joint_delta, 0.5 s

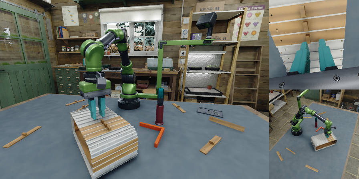R joints 2 31 1 81 -24 81 107, 480 -8 161, 0 0 -100, 76 -65 0, 22. Camera 864 198 366, -95 -17 -26, -18 98 0

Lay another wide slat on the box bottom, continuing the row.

R609509493454486542257506
